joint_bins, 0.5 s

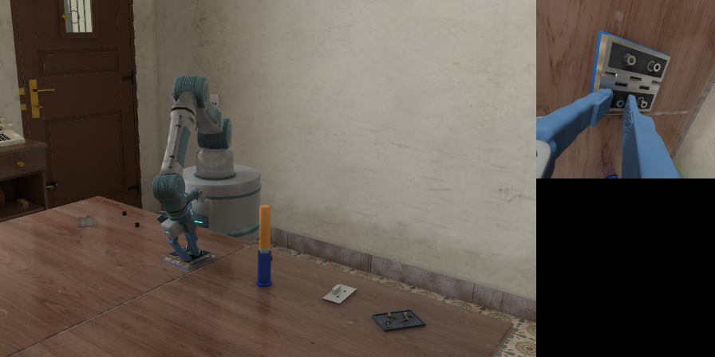R joints -29 54 82 13 63 -62, 504 320 796, -36 3 -93, -93 11 36, 22. Torso joints 142. Base. Camera 1737 1486 1505, -78 -56 -27, -59 81 1

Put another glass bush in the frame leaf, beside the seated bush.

129 120 126 127 138 130 62 128 128 128 128
